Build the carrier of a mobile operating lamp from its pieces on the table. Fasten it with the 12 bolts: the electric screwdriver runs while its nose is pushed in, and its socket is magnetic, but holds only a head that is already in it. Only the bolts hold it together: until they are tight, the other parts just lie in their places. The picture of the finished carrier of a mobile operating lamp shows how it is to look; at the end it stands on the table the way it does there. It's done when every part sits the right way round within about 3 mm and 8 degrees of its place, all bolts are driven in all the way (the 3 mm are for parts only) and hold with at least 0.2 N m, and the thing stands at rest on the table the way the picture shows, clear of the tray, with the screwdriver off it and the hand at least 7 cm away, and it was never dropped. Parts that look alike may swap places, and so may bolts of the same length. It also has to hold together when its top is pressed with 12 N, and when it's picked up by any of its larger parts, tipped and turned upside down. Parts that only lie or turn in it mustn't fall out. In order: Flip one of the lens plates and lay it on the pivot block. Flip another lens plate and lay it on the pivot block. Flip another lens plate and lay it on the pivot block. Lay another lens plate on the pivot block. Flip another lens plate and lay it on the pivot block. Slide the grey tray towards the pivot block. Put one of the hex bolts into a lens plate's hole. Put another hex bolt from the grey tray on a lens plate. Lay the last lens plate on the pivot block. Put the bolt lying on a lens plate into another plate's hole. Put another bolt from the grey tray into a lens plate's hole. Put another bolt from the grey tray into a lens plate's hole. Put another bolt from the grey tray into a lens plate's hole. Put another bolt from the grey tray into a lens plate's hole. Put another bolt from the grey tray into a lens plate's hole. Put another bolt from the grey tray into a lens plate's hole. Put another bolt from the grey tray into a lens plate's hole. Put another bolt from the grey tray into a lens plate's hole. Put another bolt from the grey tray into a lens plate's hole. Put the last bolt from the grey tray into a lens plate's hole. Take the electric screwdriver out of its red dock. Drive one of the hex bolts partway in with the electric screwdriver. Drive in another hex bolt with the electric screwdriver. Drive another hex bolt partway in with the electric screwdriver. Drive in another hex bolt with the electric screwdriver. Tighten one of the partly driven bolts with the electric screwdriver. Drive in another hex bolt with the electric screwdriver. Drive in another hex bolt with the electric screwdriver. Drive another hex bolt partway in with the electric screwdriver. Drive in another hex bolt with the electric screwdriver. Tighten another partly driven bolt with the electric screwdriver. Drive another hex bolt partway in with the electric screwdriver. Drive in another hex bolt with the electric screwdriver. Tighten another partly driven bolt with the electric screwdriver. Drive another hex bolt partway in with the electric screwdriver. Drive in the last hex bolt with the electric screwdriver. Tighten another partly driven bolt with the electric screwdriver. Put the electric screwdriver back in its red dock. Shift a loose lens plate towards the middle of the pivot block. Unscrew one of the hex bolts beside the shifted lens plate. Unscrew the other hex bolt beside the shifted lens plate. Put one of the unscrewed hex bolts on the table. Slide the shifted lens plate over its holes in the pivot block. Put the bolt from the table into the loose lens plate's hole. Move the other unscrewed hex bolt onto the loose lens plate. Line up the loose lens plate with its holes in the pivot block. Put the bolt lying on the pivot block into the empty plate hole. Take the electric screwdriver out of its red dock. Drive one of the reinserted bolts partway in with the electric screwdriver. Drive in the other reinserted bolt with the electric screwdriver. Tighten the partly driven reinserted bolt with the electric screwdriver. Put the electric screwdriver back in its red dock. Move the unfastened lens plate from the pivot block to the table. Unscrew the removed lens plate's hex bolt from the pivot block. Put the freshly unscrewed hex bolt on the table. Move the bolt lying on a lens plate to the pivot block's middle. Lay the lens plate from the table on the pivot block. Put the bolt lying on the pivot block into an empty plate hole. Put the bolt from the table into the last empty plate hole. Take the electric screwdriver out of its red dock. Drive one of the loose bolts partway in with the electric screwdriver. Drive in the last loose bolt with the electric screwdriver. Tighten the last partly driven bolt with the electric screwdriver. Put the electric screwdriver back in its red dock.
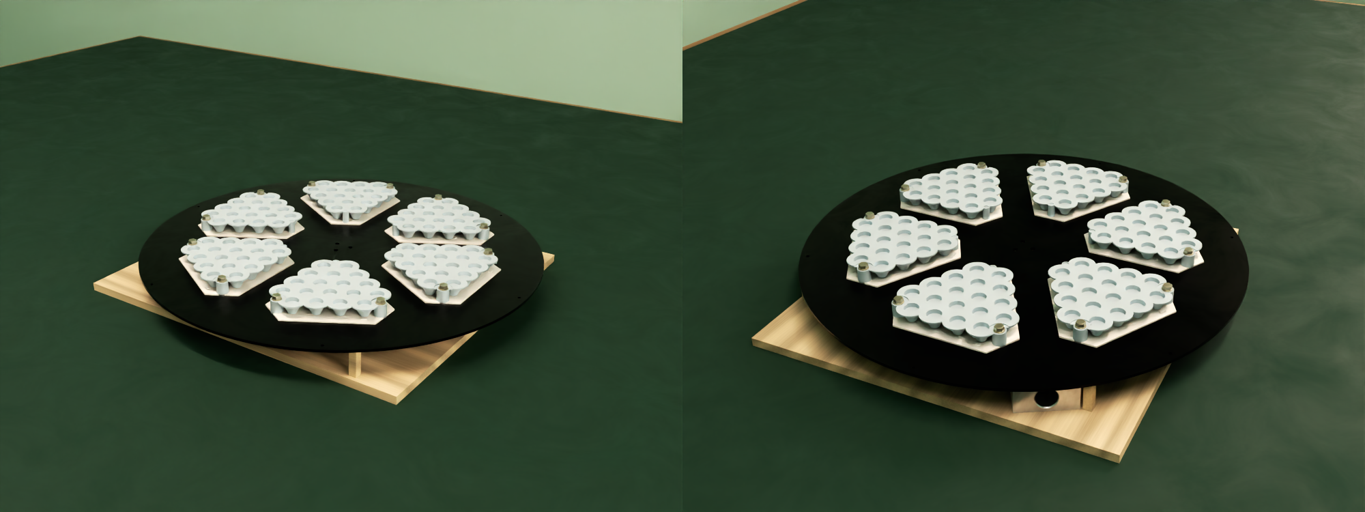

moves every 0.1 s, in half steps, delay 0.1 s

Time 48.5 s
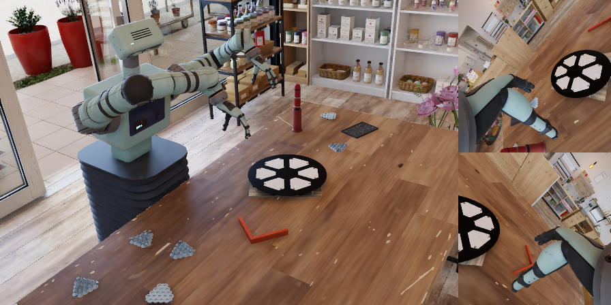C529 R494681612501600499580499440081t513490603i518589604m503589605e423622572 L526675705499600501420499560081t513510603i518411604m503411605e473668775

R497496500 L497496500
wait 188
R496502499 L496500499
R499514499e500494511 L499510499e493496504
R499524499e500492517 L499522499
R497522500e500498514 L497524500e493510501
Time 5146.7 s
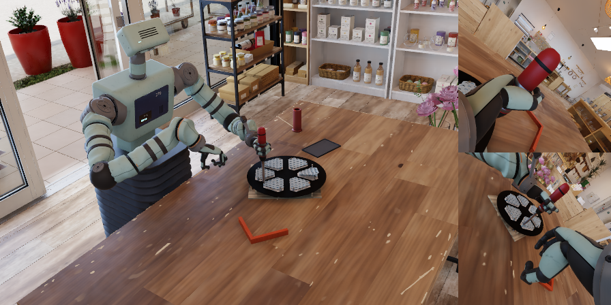C529 R471712604501600501598499522018t514518591i514560592m505536562e386691568 L512708614461504408408492538000t529447586i516470559m504470558e489728730

hold
Li502490487
hold
hold
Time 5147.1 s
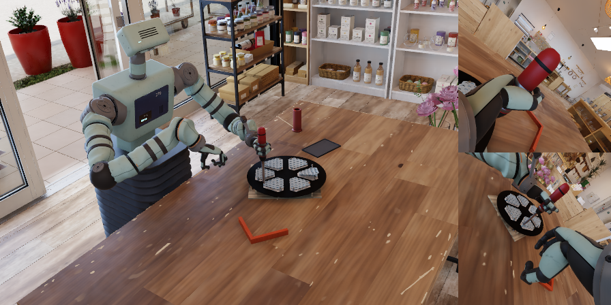C529 R471712604501600501598499522018t514518591i514560592m505536562e386691568 L512708614461504408408492538000t529447586i517470559m504470558e489728730

hold
hold
hold
hold
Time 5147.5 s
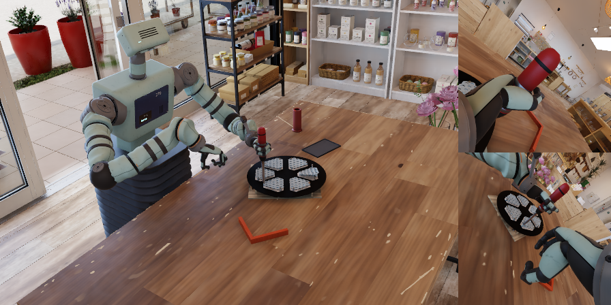C529 R471712604501600501598499522018t514518591i514560592m505536562e386691568 L512708614461504408408492538000t529447586i517470559m504470558e489728730

hold
hold
hold
hold
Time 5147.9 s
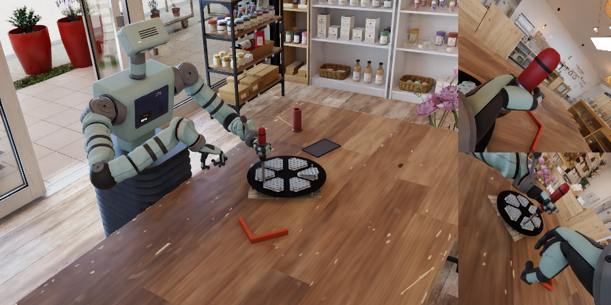C529 R471712604501600501598499522018t514518591i514560592m505536562e386691568 L512708614461504408408492538000t529447586i517470559m504470558e489728730

Lm501490489
hold
hold
hold
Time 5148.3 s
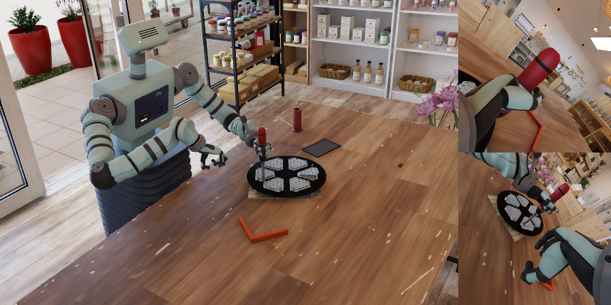C529 R471712604501600501598499522018t514518591i514560592m505536562e386691568 L512708614461504408408492538000t530447586i517470559m505471558e489728730

hold
hold
hold
hold
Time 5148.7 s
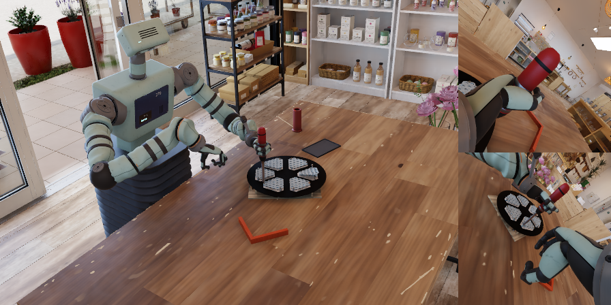C529 R471712604501600501598499522018t514518591i514560592m505536562e386691568 L512708614461504408408492538000t530447586i517470559m505471558e489728730

hold
Lm500490490
hold
hold
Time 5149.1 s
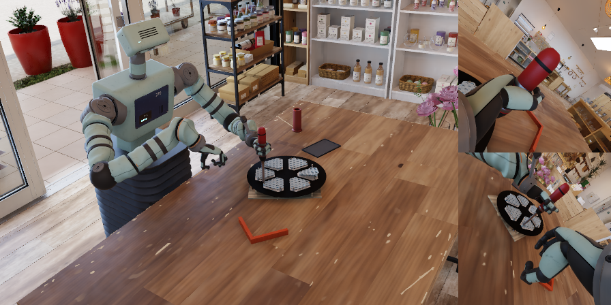C529 R471712604501600501598499522018t514518591i514560592m505536562e386691568 L512708614461503408408492538000t530447586i517470559m505471558e489728730

hold
hold
Li501490487
L500496503
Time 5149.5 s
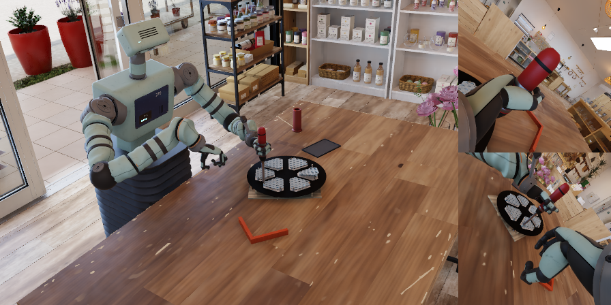C529 R471712604501600501598499522018t514518591i514560592m505536562e386691568 L512708614461504408408492538000t530447586i517470559m505471558e489728730

L501496501
Lm500490489
L500498500
hold
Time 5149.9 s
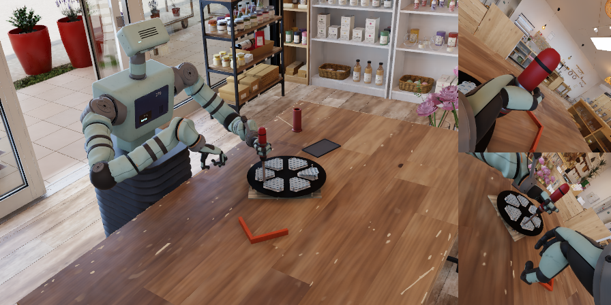C529 R471712604501600501598499522018t514518591i514560592m505536562e386691568 L513708614461504408408492538000t529447586i516470559m505471558e489728730

hold
hold
Li502490487
hold
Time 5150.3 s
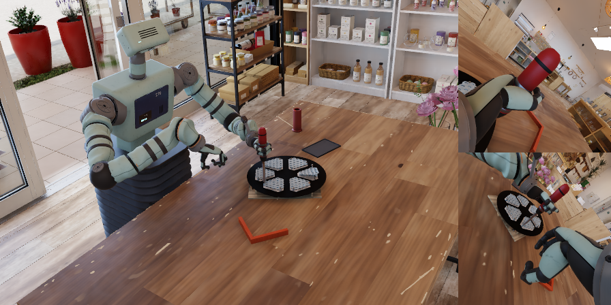C529 R471712604501600501598499522018t514518591i514560592m505536562e386691568 L513708614461504408408492538000t529447586i516470559m505471558e489728730

hold
hold
hold
hold
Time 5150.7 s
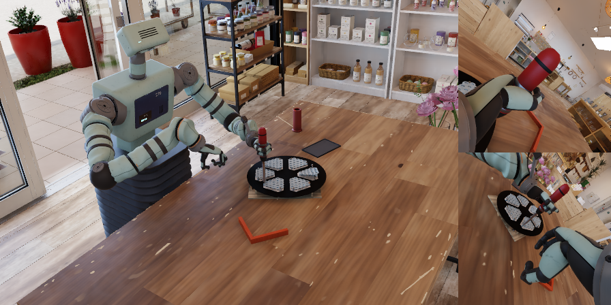C529 R471712604501600501598499522018t514518591i514560592m505536562e386691568 L513708614461504408408492538000t529447586i517470559m505471558e489728730

hold
hold
hold
hold
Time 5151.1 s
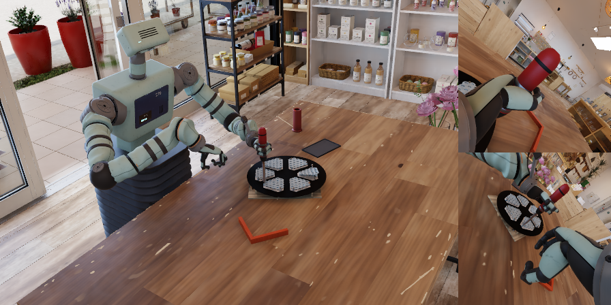C529 R471712604501600501598499522018t514518591i514560592m505536562e386691568 L513708614461504408408492538000t529447586i517470559m505471558e489728730

Lm500490490
hold
hold
hold
